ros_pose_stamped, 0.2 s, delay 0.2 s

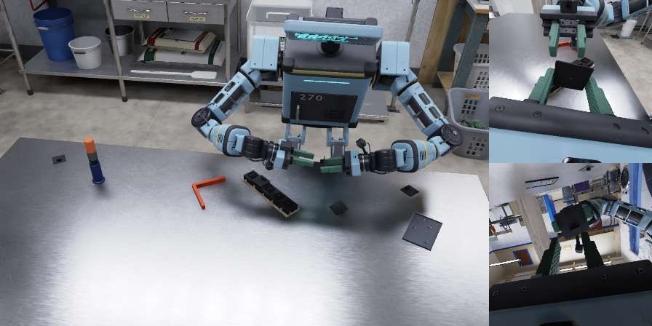R 483 -43 182, 0 99 -16, -100 0 0, 34. L 476 9 155, 0 -97 -22, -98 5 -19, 50. Base. Camera 1748 -99 1133, -78 -11 -61, -14 99 0
right_pose: {position: {x: 0.4829, y: -0.0426, z: 0.1818}, orientation: {x: -0.538, y: 0.540, z: 0.457, w: 0.458}}
right_gripper: {position: 0.0339}
left_pose: {position: {x: 0.4765, y: 0.0091, z: 0.1553}, orientation: {x: 0.496, y: -0.605, z: 0.481, w: 0.396}}
left_gripper: {position: 0.0498}
base: {forward: 0.0000, left: 0.0000, turn_left: 0.000}

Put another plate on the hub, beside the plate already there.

right_pose: {position: {x: 0.4828, y: -0.0429, z: 0.1821}, orientation: {x: -0.538, y: 0.540, z: 0.456, w: 0.459}}
left_pose: {position: {x: 0.4825, y: 0.0050, z: 0.1608}, orientation: {x: 0.536, y: -0.541, z: 0.459, w: 0.458}}
left_gripper: {position: 0.0398}
